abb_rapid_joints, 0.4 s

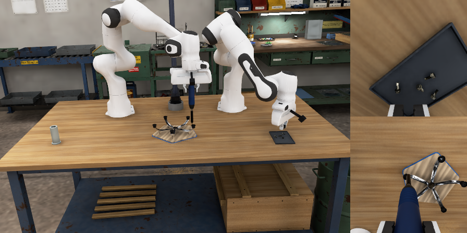R joints 15 16 35 111 -11 56 55, 471 82 1022, 0 0 -100, 0 -100 0, 31. L joints 40 42 -57 135 64 40 -20, 500 547 814, 0 -3 -100, 73 -68 2, 11. Camera 2078 5 1493, -93 -1 -36, 1 100 -4
T_ROB_R: MoveAbsJ [14.5,16.3,34.9,111.3,-11.2,55.7,54.7], vmax, fine, tool0;
T_ROB_R: g_MoveTo 31.4;
T_ROB_L: MoveAbsJ [40.2,41.6,-57.1,134.7,64.3,40.0,-20.2], vmax, fine, tool0;
T_ROB_L: g_MoveTo 11.1;

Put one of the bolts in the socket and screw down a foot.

T_ROB_R: MoveAbsJ [14.5,16.3,34.9,111.2,-11.2,55.9,54.7], vmax, fine, tool0;
T_ROB_R: g_MoveTo 0.1;
T_ROB_L: MoveAbsJ [36.2,45.3,-53.5,133.2,68.6,37.8,-24.7], vmax, fine, tool0;
